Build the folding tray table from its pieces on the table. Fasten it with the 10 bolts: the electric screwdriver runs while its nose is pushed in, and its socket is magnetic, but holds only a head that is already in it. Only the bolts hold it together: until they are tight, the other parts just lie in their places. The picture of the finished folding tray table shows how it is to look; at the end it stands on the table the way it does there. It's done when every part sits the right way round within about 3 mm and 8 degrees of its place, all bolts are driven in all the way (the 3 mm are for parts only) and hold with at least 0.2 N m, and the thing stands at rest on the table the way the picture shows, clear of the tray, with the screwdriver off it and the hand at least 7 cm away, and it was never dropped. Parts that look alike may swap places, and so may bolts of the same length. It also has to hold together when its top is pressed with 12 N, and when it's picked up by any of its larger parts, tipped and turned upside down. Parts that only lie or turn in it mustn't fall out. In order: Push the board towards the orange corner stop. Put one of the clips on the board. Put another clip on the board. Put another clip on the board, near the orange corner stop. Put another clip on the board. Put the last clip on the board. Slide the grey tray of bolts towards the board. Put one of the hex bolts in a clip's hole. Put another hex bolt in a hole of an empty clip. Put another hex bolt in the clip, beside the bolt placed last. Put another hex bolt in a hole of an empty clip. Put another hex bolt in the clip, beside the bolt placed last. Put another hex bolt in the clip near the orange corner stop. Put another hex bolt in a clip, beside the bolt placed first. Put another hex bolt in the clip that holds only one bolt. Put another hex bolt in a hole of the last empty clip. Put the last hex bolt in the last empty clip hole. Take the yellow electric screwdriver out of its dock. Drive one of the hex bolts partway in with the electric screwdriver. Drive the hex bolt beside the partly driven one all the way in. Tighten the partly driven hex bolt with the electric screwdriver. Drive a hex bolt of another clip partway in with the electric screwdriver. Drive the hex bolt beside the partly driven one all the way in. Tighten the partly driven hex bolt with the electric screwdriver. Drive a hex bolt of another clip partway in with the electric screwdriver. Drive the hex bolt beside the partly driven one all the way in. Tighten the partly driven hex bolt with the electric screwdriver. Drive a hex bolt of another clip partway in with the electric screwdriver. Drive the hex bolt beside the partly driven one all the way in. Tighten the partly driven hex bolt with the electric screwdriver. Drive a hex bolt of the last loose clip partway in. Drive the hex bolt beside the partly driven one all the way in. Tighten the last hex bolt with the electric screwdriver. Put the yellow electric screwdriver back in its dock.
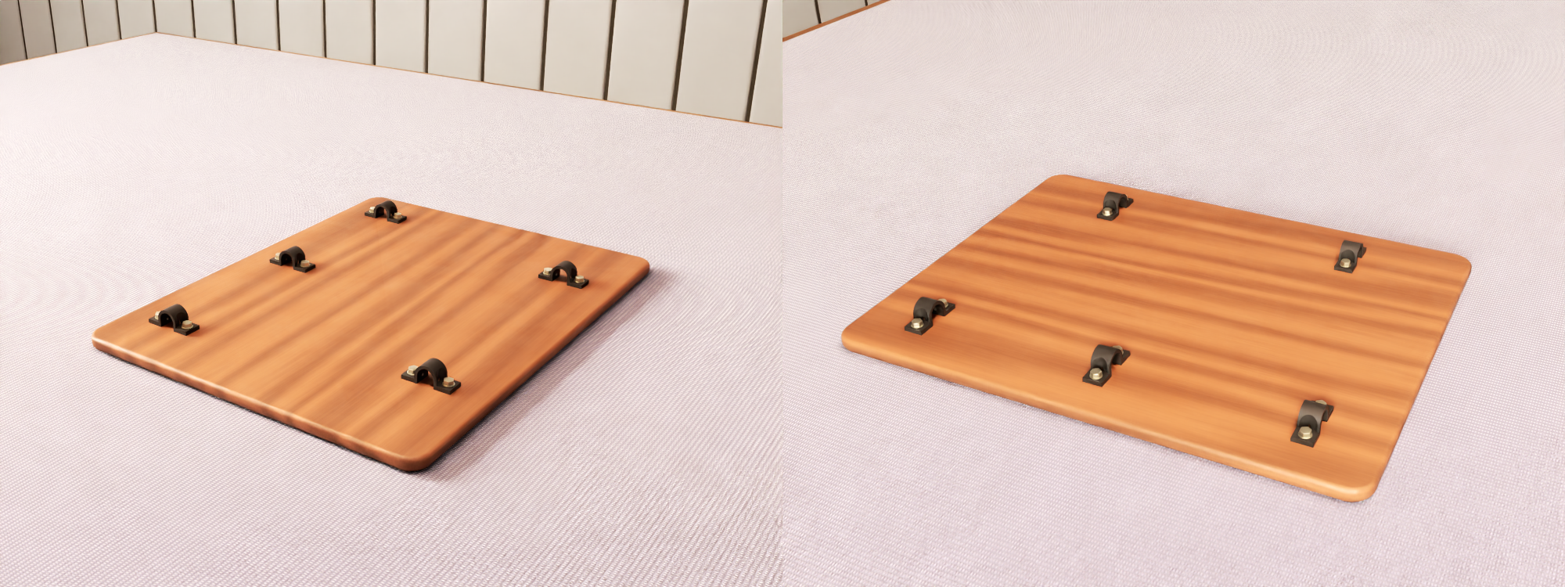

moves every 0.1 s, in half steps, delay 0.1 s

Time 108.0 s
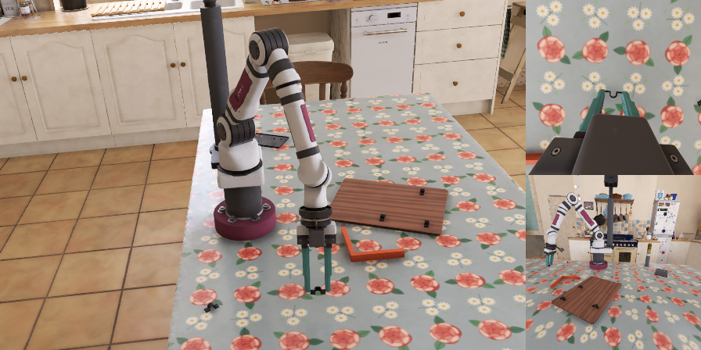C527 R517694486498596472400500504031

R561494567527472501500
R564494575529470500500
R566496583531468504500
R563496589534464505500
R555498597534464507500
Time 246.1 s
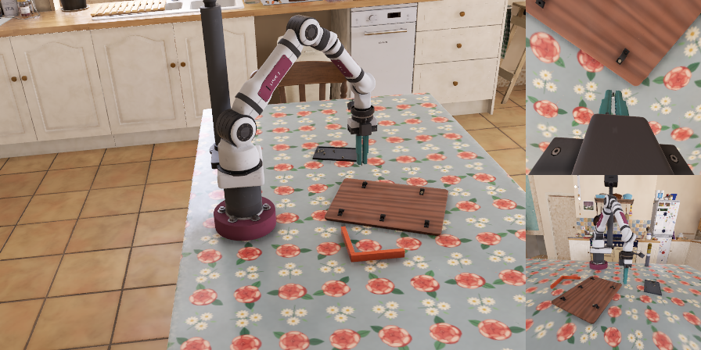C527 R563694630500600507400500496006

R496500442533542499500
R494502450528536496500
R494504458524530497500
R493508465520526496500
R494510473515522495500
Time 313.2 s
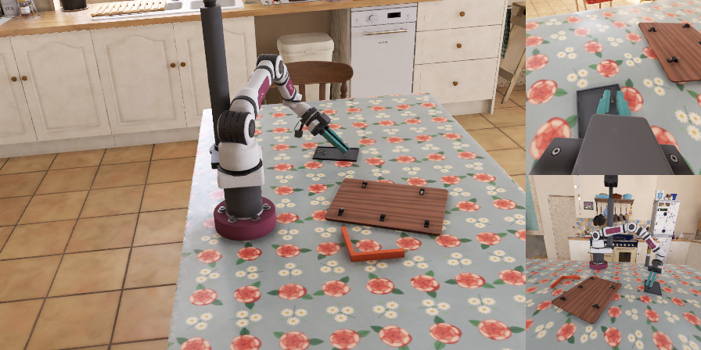C527 R556700670568560458446501416011

R500512500
R500512500
R500510500
R500508500
R500508500
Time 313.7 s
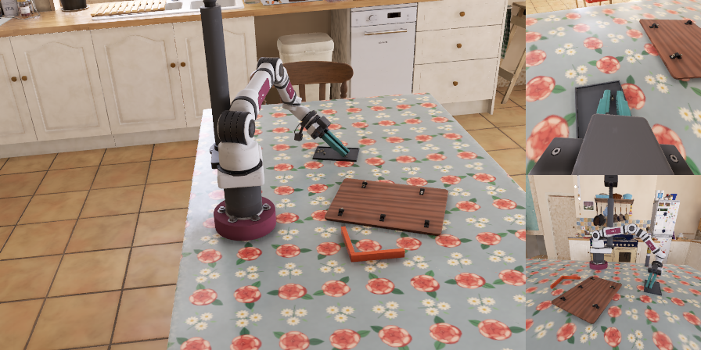C527 R556703670568560458447501416011

R500508500
R500508498
R500506498
R500500500
hold
hold
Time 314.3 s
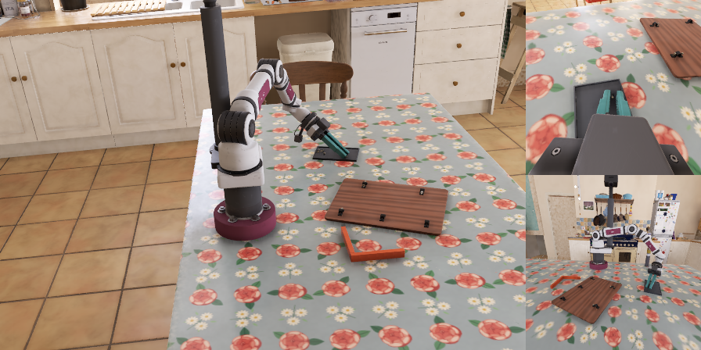C527 R556704670568560458447501415011

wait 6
R500500498500500500489
hold
hold
hold
hold
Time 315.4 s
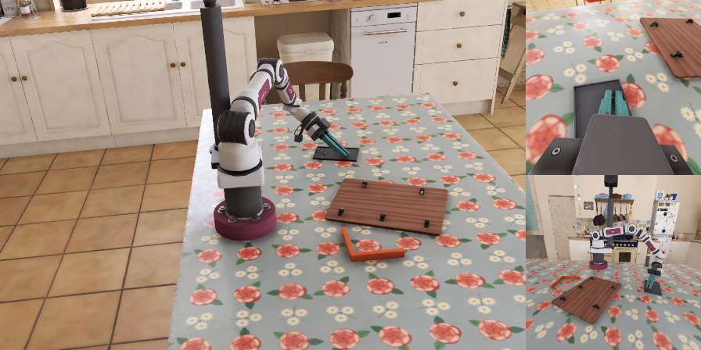C527 R556704670568560458447501415006

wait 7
R500498500
R500494500
R500486500
R502476498500502502500
R502468489501504504500
R508466470504510509500
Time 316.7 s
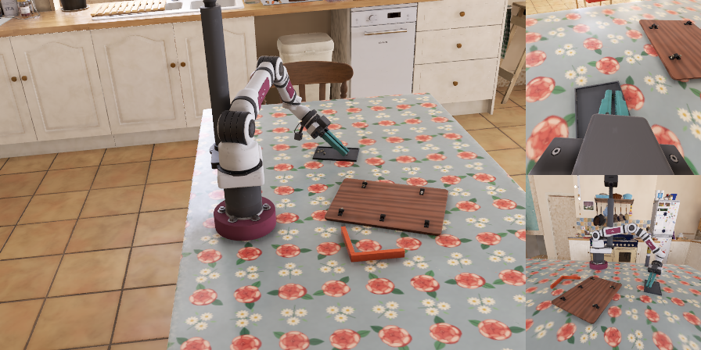C527 R556700670567561458446501416006

R514470448509518514500
R517478425514526520500
R520488406519532523500
R518494396521536524500
R513498395526540525500
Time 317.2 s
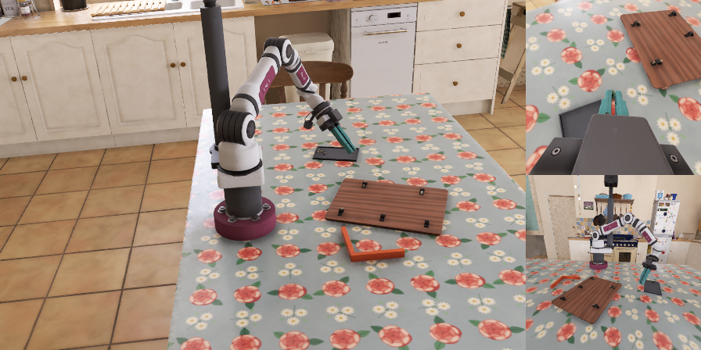C527 R560695655550574455433501426006

R507496396528540525500
R501494396529540523500
R493496395531540520500
R485498395532540518500
R480500394534540516500
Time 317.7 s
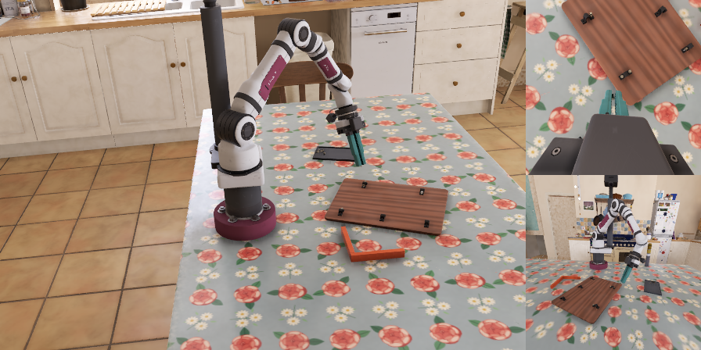C527 R562694628519592465411500454006

R475502397535542513500
R470502402537542511500
R467502407537540509500
R466502415536538505500
R468502423533536501500
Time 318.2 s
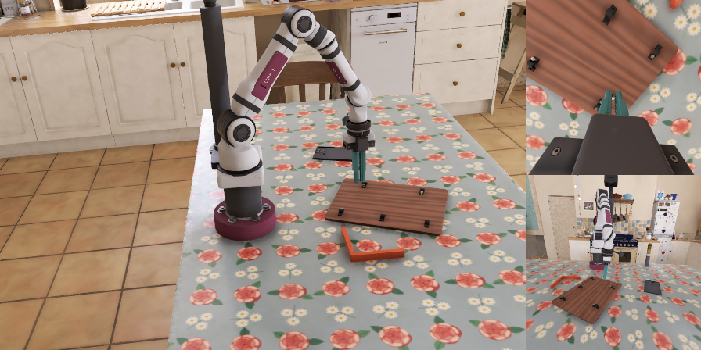C527 R556694601501600495401500488006

R468504435529534500500
R468506443524530499500
R467506450522526498500
R464508452522524496500
R465510458520524496500
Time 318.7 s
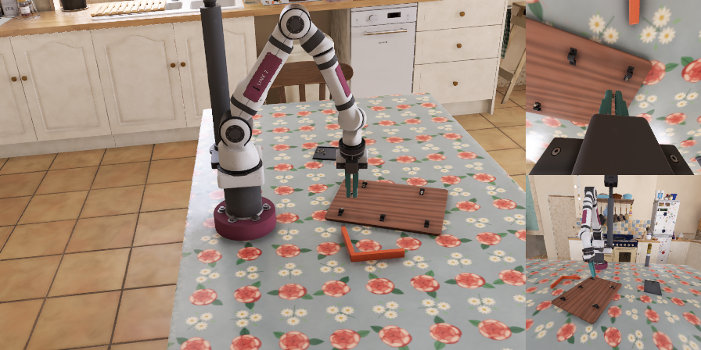C527 R547695584504598521402500518006

R468510466518522496500
R474512475515518495500
R482516481511514496500
R487520488505508497500
R491520494502504500500
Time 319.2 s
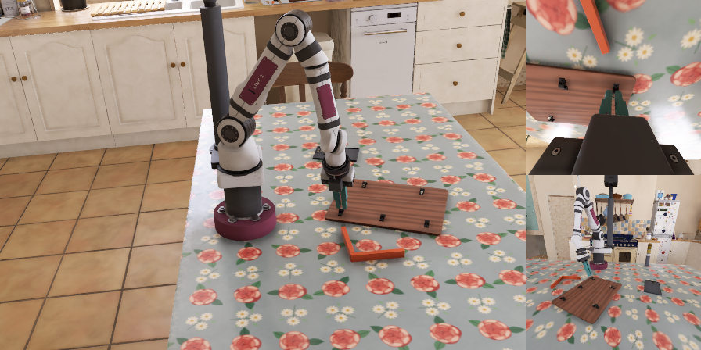C527 R540698575513593535407500536006

R495516497
R500512500
hold
hold
hold
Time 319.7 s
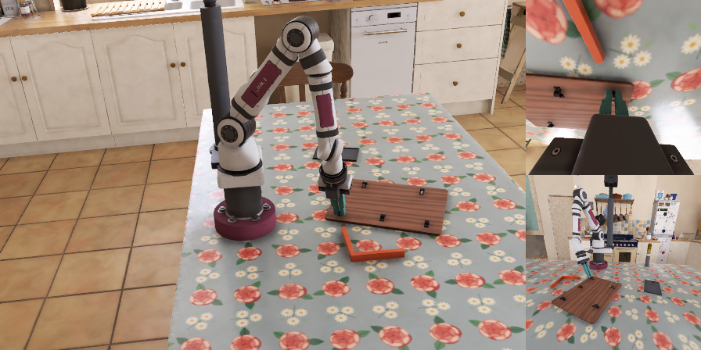C527 R539701575513593535407500536006

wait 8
R498502500
R498502502
hold
R500502502
hold
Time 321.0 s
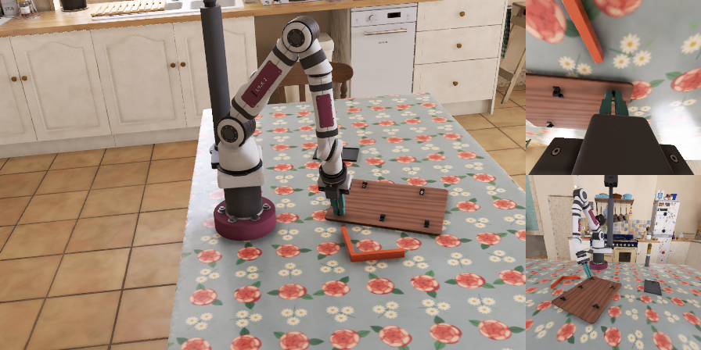C527 R539702575513593535407500536006

R500502502
hold
R500502502
hold
hold
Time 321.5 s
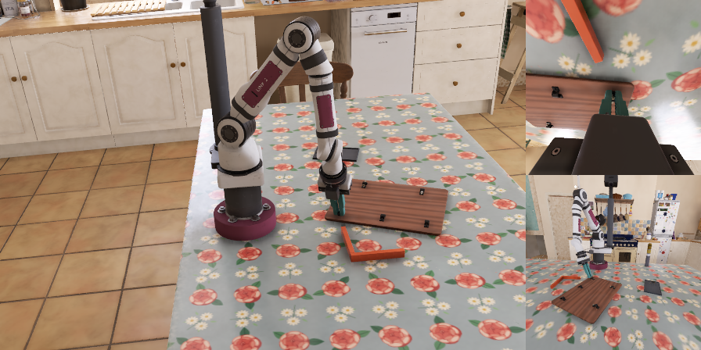C527 R539702575513593535407499536006

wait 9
R498502500
hold
R500502500
R500502500
R500504500
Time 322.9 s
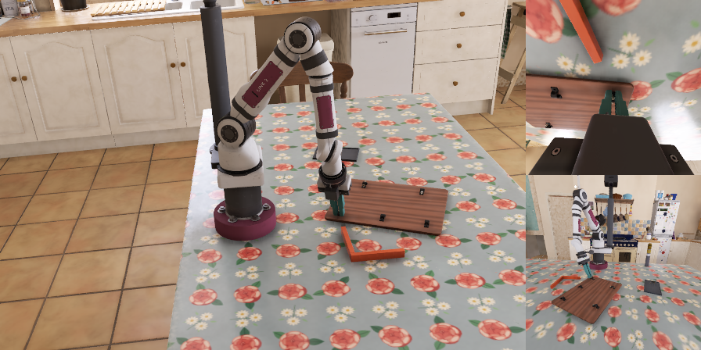C527 R538703575513593535407499536006

hold
R500502500
hold
R500502502
hold
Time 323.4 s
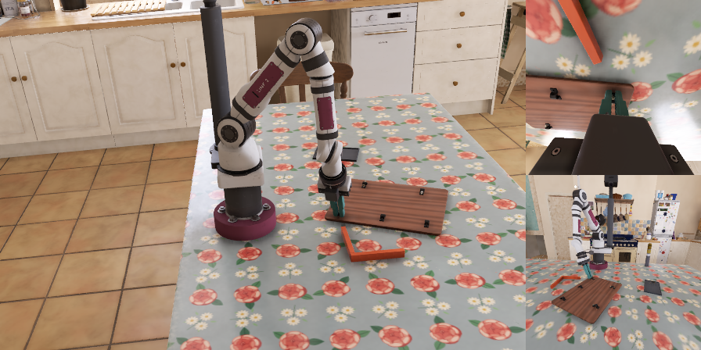C527 R538703575513593535407500536006

R500502500
R500504500
hold
hold
R500502500
